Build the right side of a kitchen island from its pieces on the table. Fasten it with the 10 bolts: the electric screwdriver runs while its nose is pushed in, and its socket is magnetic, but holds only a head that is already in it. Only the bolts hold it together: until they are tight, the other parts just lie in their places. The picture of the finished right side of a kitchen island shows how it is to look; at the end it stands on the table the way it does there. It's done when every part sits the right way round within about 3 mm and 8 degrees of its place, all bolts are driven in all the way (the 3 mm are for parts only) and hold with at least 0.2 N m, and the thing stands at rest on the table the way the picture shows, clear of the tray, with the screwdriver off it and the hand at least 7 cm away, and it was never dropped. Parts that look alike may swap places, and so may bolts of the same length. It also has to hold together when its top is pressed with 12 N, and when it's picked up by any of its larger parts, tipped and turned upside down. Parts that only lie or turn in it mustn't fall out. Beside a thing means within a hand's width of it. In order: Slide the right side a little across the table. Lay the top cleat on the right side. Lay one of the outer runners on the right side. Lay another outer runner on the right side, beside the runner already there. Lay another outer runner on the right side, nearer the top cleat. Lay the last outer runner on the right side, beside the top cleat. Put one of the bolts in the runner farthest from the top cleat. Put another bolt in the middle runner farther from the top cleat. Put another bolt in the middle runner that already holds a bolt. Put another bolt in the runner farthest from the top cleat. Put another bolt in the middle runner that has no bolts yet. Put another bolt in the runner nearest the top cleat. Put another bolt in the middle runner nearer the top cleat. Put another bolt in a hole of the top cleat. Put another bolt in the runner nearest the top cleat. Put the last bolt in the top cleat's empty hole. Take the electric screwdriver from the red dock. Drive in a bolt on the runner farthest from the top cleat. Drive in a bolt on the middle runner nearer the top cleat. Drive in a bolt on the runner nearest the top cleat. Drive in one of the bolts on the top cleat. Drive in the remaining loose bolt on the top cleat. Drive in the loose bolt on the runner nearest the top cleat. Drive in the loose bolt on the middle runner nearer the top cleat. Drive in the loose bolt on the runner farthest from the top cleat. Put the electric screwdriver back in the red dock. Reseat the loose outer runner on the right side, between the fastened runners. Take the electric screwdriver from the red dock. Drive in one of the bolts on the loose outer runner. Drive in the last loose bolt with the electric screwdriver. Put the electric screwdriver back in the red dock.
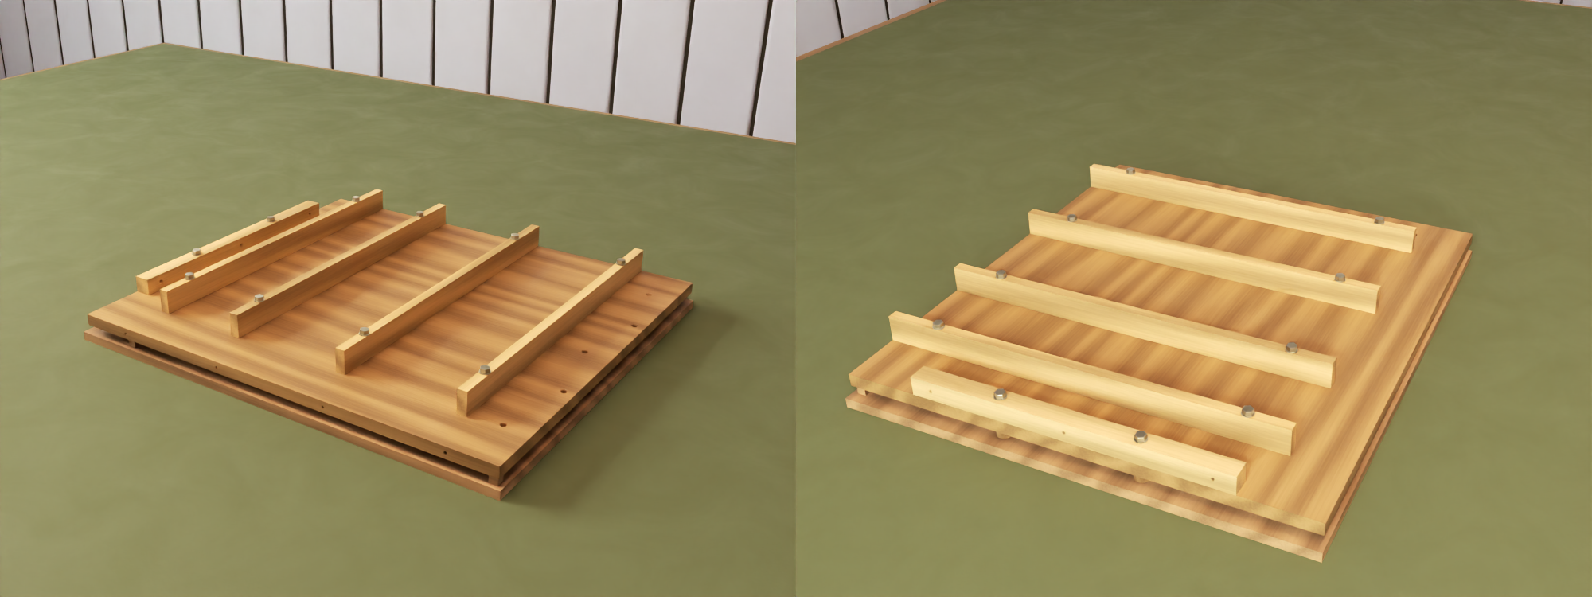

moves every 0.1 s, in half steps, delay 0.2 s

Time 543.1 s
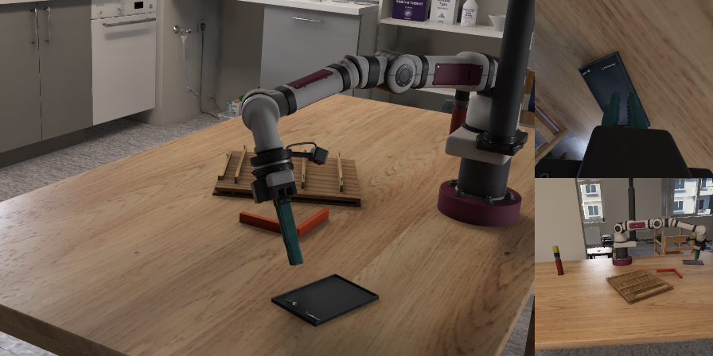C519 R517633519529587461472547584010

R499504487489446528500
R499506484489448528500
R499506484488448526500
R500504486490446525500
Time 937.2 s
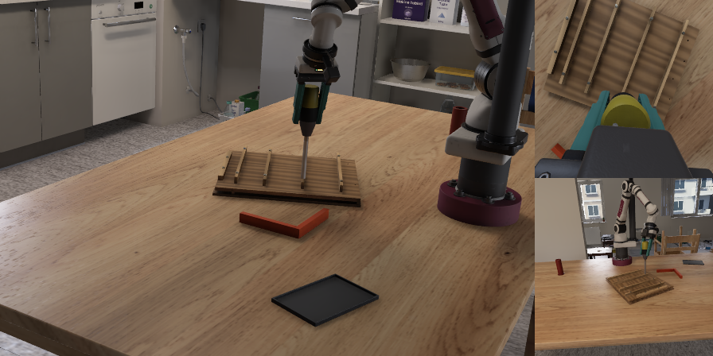C519 R524604642489595531597503525038

R501488502
R499480503
R500476504
R501474516500502500500
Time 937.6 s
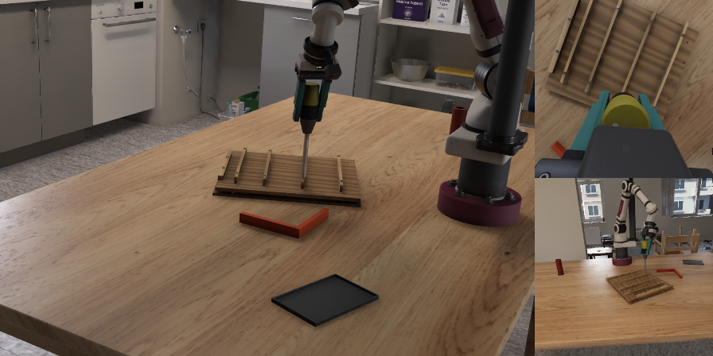C519 R524602642489595530596503527038

R501476532
R502480556500504500500
R501484574502506499500
R504488589503508501500
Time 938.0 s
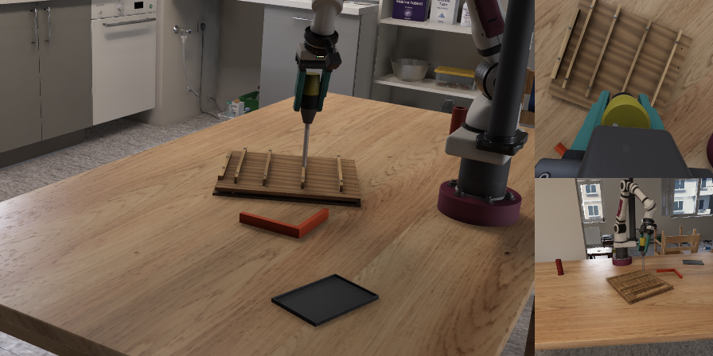C519 R524597648489595530597503525038

R506492600503510501500
R506494605503510501500
R507494606502508499500
R509496598503508501500
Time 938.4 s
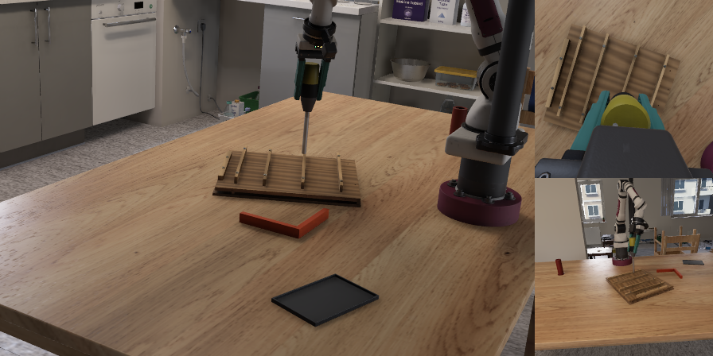C519 R525596668491595530598503519038

R511500585503508501500
R508502566
R505504546503504501500
R503506524
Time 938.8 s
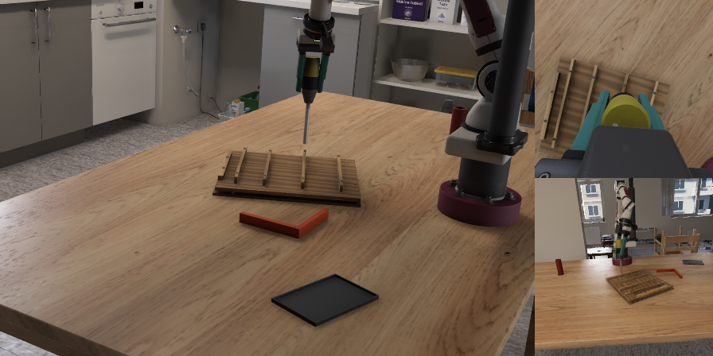C519 R527596686492595531599503514038

R501504509
R499502503
hold
hold
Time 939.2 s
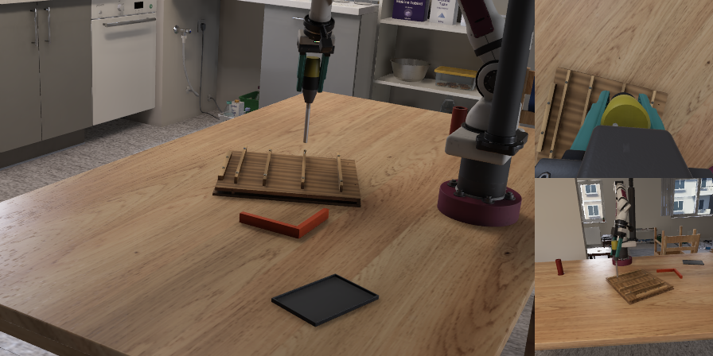C519 R528597689492594532599504513038

hold
R502498499
hold
hold
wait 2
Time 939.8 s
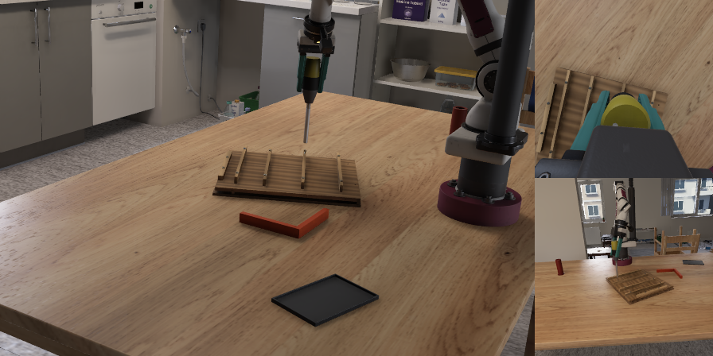C519 R528597689492594532599504513038

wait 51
R500500500
R501504497
R501508494
R501508494
R500508496
R499508498
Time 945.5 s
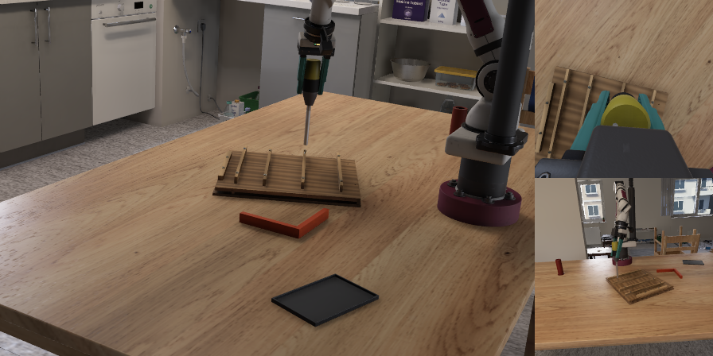C519 R528599688492594532599504513038

R500508500
R500508500
R500506500
R500504500
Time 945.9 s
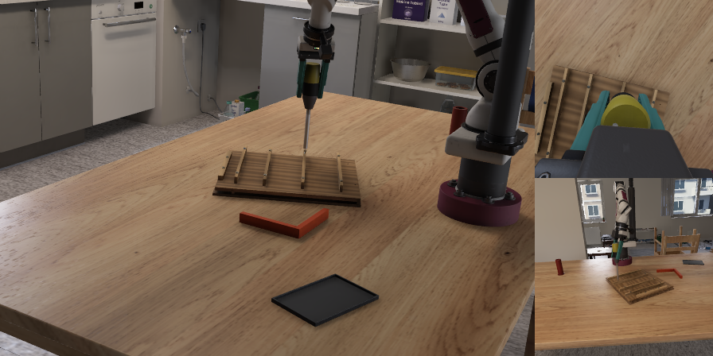C519 R528601688492594532599504513038

R500504500
hold
R500506500
R498508501
hold
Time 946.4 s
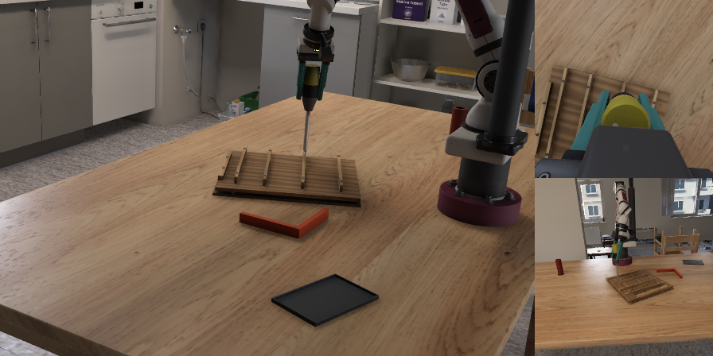C519 R528601688492594532599503513038

R500508500
hold
hold
R500506500500500500500
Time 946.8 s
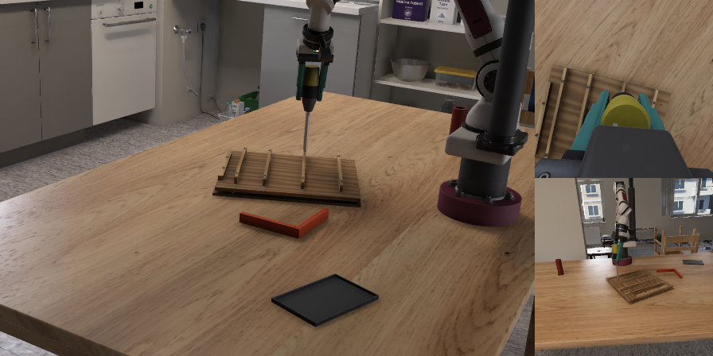C519 R528602688493594532599503513038

hold
hold
hold
hold
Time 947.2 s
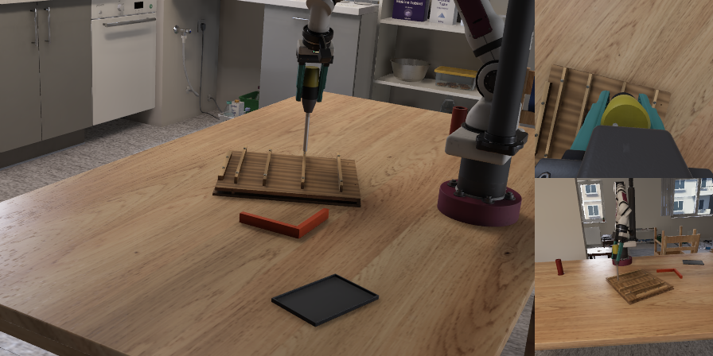C519 R528603688493594532599503513038

hold
R500506500
hold
hold
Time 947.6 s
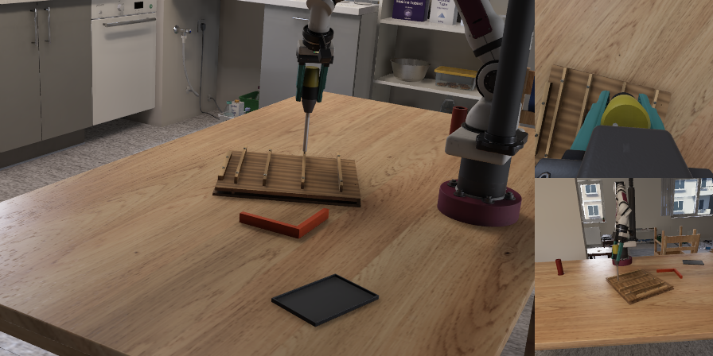C519 R528603688492594532599504513038

hold
hold
R500506500
hold
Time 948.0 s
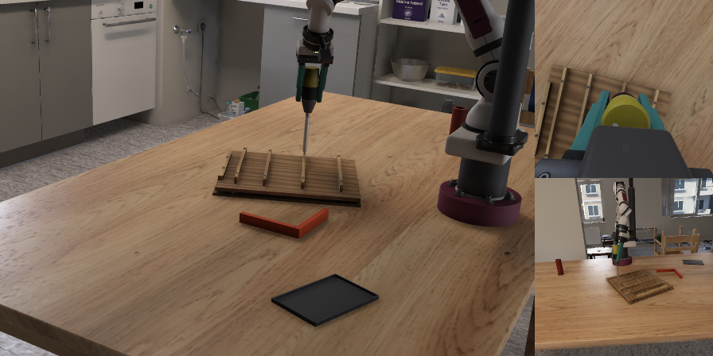C519 R528603688492594532599503513038

hold
hold
R500506500
hold
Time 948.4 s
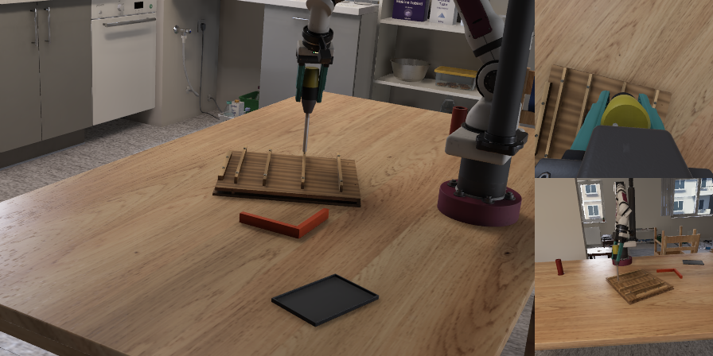C519 R528603688493594532599503513038

hold
hold
hold
hold
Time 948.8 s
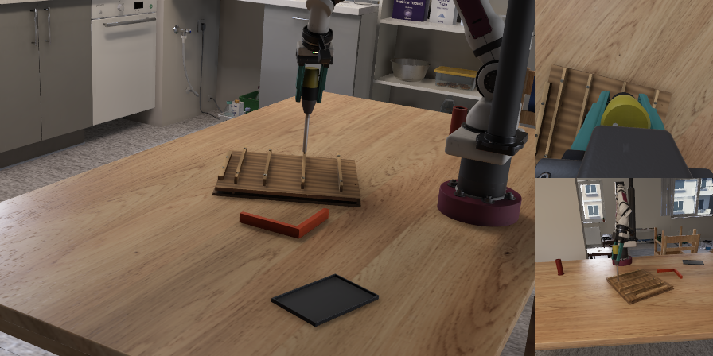C519 R528603688493594532599503513038

hold
hold
R502506499
hold
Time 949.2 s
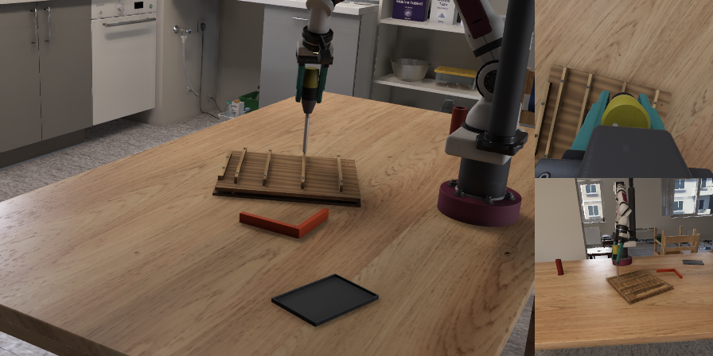C519 R528603688493594532599503513038

R500506500
hold
hold
hold
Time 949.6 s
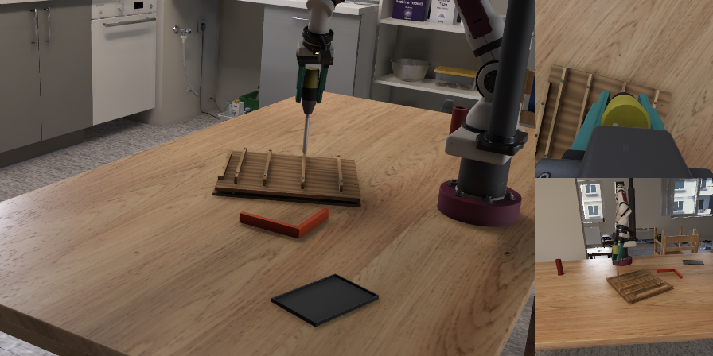C519 R528603688493594532599503513038

hold
R500506500
hold
hold
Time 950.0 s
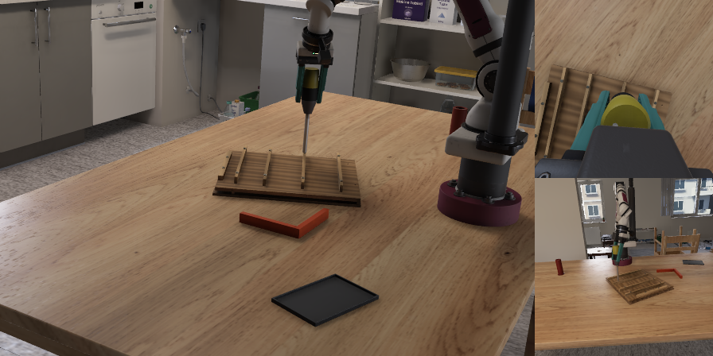C519 R528603688493594532599503513038

hold
hold
hold
R501506502
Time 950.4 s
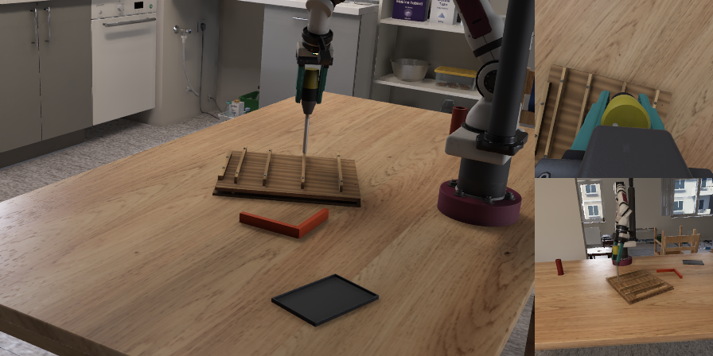C519 R528603688493594532599503513038

hold
hold
hold
R500506500
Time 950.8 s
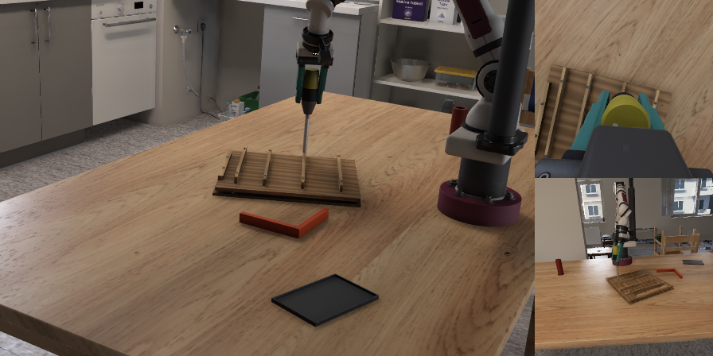C519 R528604688493595532599503513038

hold
hold
hold
hold
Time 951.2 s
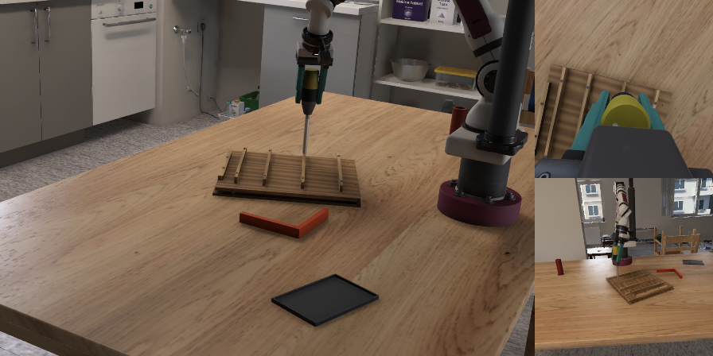C519 R528604688493595532599503513038

hold
hold
R500506500
hold
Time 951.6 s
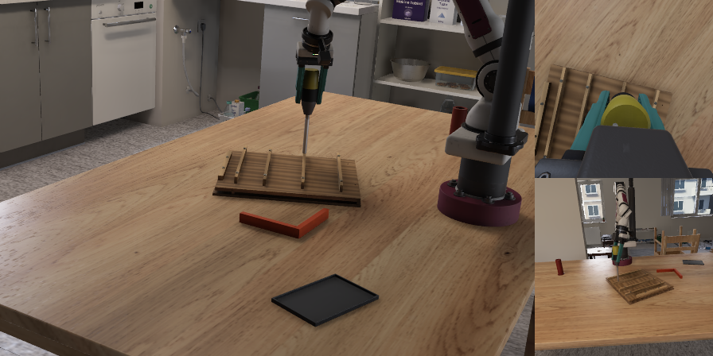C519 R528604688493595532599503513038

hold
hold
hold
hold
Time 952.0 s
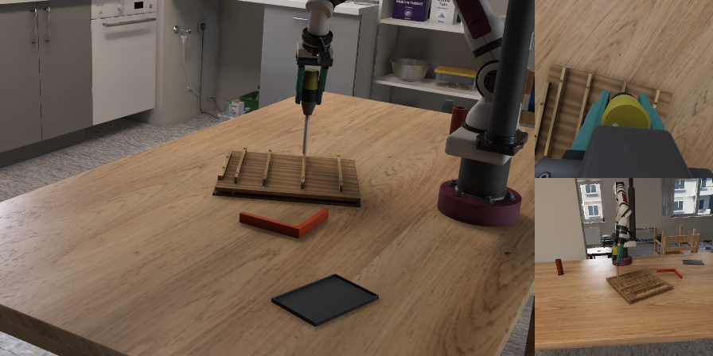C519 R528604688493594532599503513038

hold
R500506500
hold
hold
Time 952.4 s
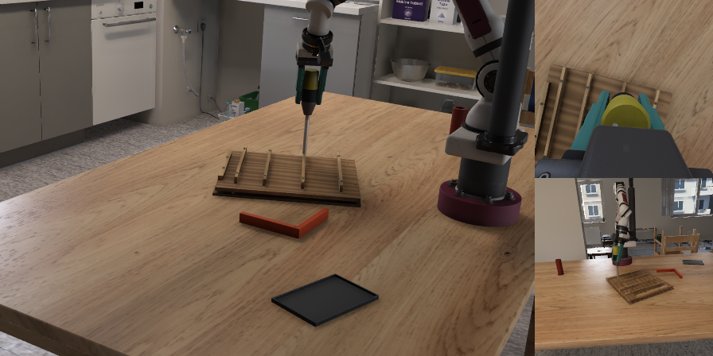C519 R527604688493594532599503514038

hold
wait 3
R503506501
hold
hold
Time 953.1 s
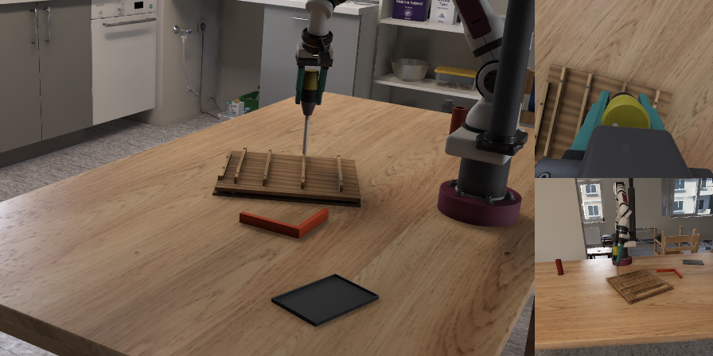C519 R528604688493594532599503513038

hold
hold
hold
hold
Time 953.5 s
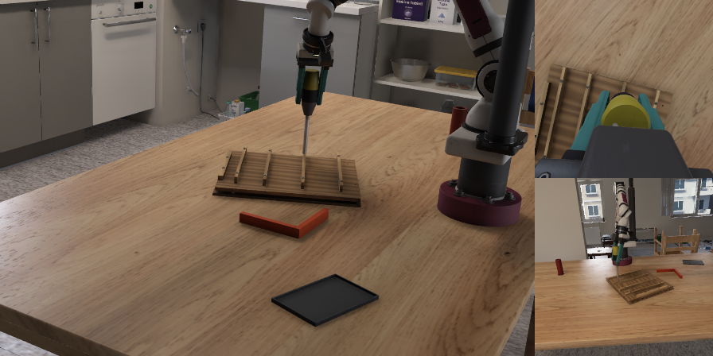C519 R528604688492594532599504513038

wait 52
R500504500
R500504500500498500500
R500504500500496500500
R500502500500496500500
R500500500499496498500
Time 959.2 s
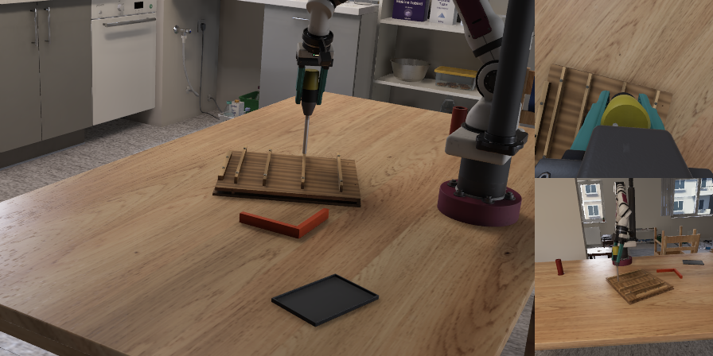C519 R528604688492594532599504514038

R500496500500496500500
R500494500500496500500
R500488500
R501480502
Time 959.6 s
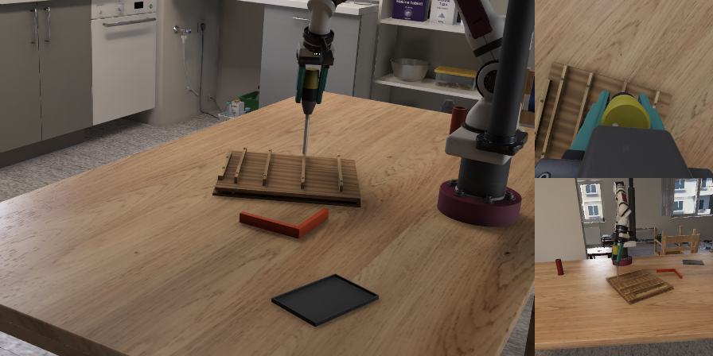C519 R527604688491594532598504517038

R503474505
R507472512
R519472526500502500500
R532474544500504500500
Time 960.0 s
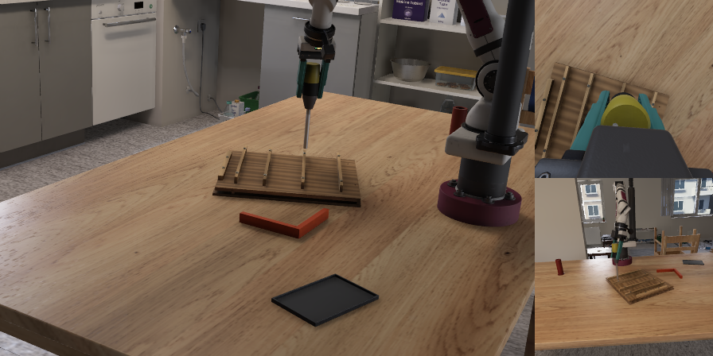C519 R528599689491595531598503518038

R547476560502506499500
R559480572502506499500
R569484577502508499500
R576484580502508499500
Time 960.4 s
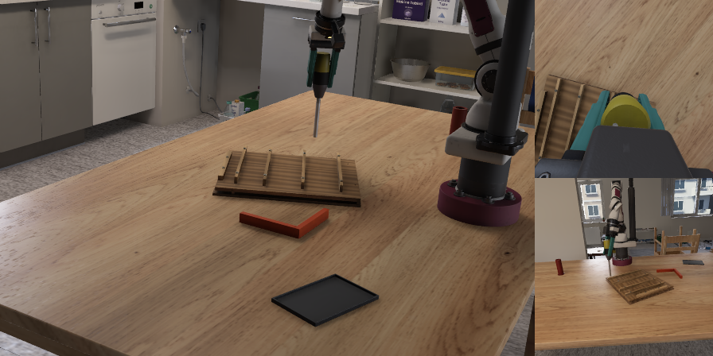C519 R537595701492595531599504515038

R582484579501508497500
R585484577501506497500
R586484571502506499500
R589484567502508499500
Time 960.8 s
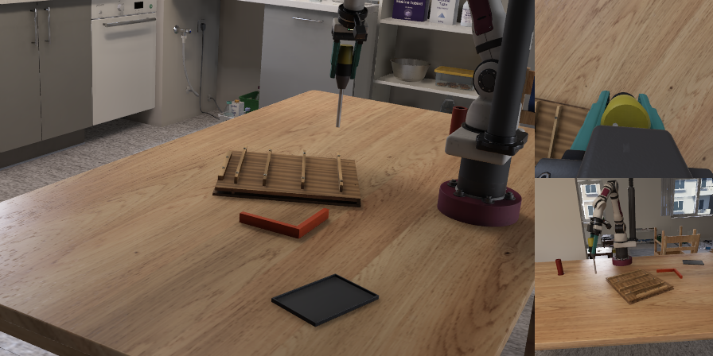C519 R553592717493595531599504510038

R593484562502508499500
R596484560501508497500
R600486558501508497500
R600486555501508497500
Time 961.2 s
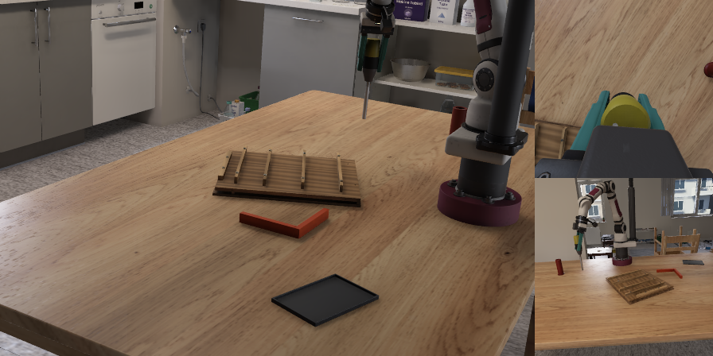C519 R572589730495595531600504505038

R602484550503506498500
R603482544503506498500
R604482542502508499500
R606484538501508497500
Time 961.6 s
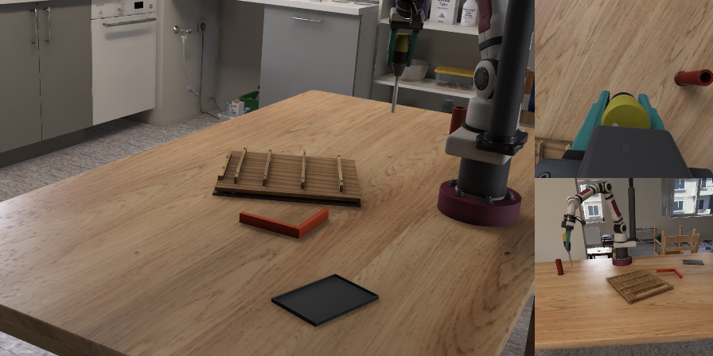C519 R593586741496595532600504501038

R608484534501508497500
R608484530501508497500
R606486526
R600490520501506497500
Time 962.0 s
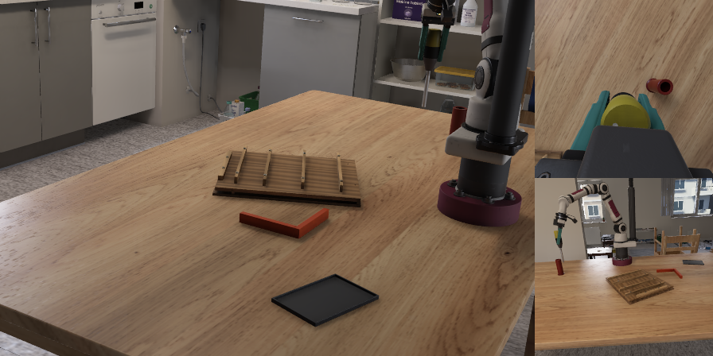C519 R615583748498595532600504495038

R585500516502506499500
R567512510
R544530506501502497500
R524548504
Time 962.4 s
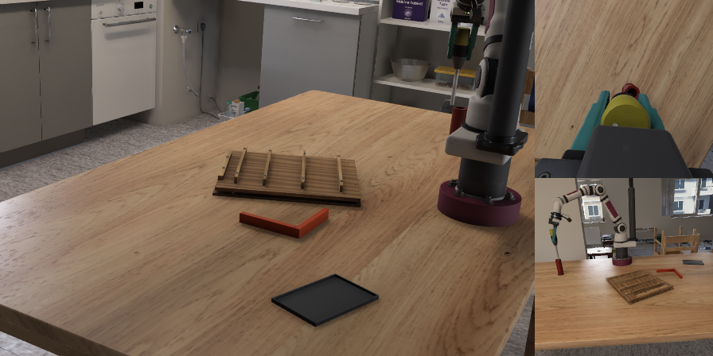C519 R633583751499594533600504492038

R510562501
R502570499500502500500
R497572499
R497568499
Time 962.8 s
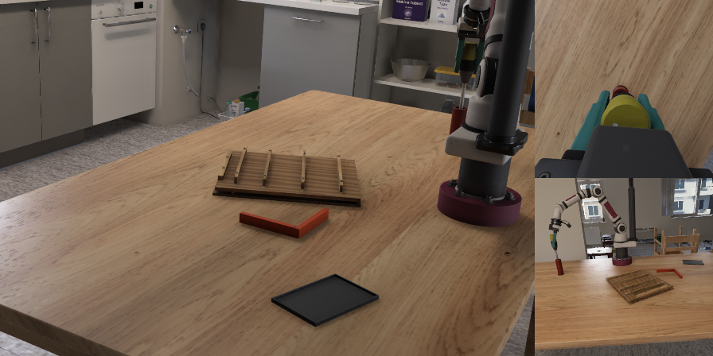C519 R636595752500594533600503491038

R499556498
R499544498
R499532498
R499518498
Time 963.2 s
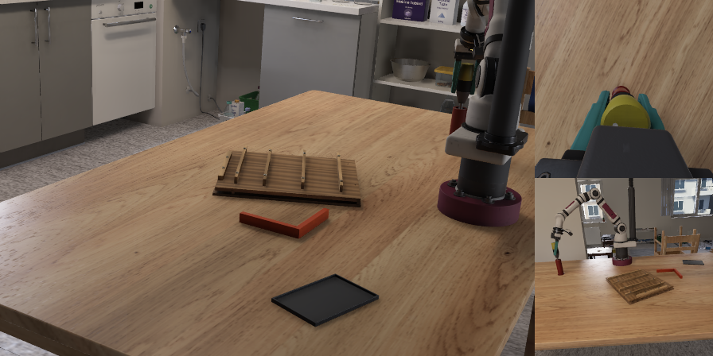C519 R636608752500594533600503491038

R499510498
R499506498
R500502500
hold
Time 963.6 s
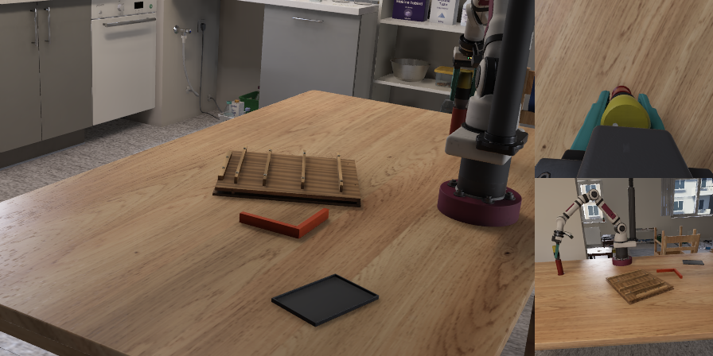C519 R636611752500595533600503491038

hold
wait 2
R501500502500500500518
hold
hold
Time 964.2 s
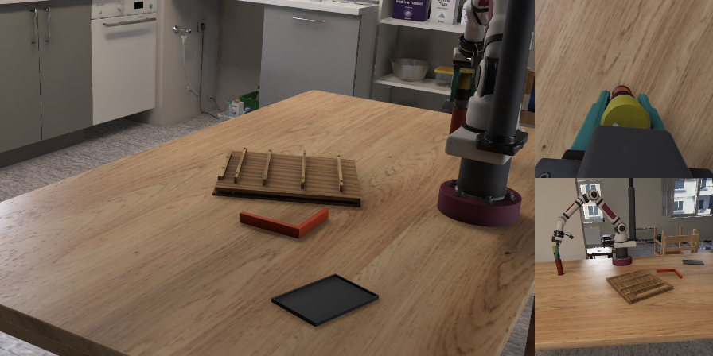C519 R636611752500595532600503491040

hold
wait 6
R501496497
R500488496
R499476491
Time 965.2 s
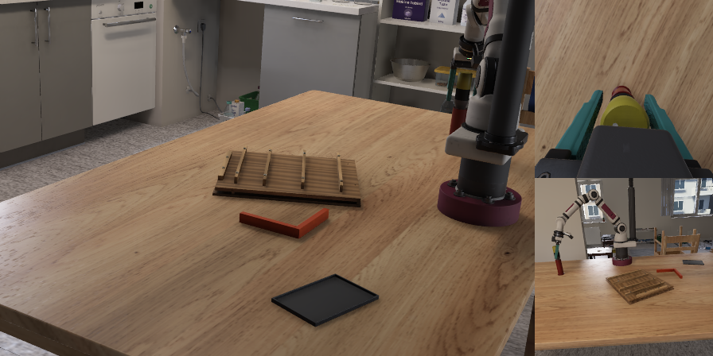C519 R636611752500595532600503491056

R497464488
R497450483
R496438479
R498434478
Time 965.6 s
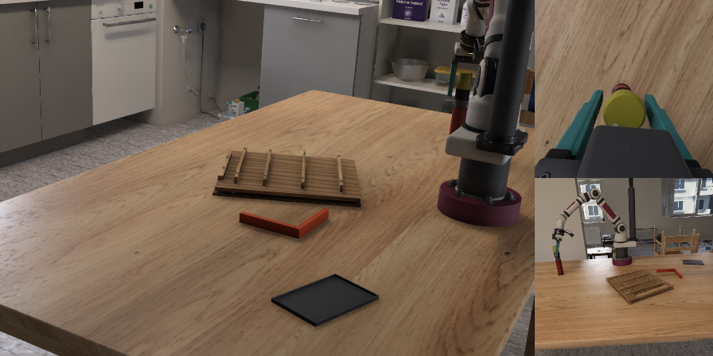C519 R636605750500595533600503491056

R499438479
R498450482
R498466489
R499480494
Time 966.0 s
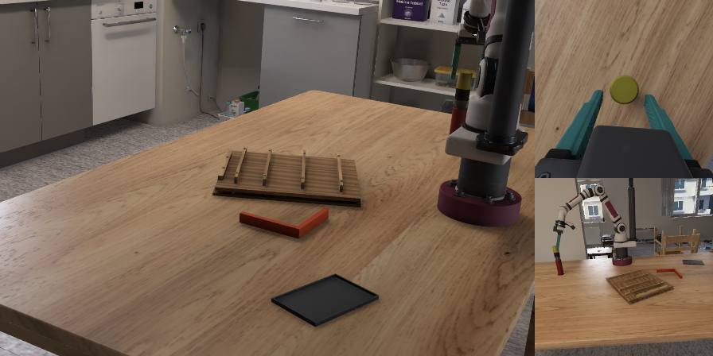C519 R635592745500594533600503491056

hold
hold
hold
hold
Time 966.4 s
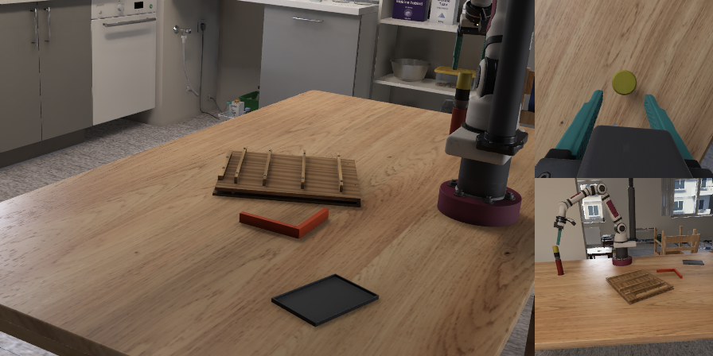C519 R635588744500595533600503491056

hold
hold
hold
hold
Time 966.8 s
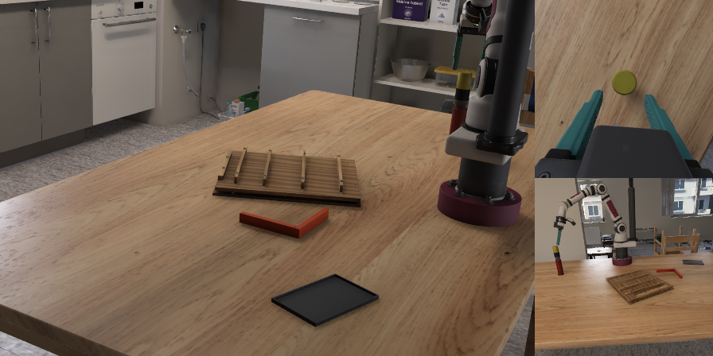C519 R635588744500595533600503491056

hold
hold
hold
hold
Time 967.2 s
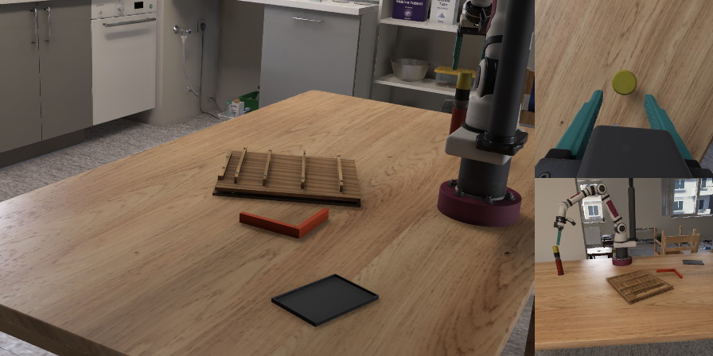C519 R635588744500595532600503491056

done
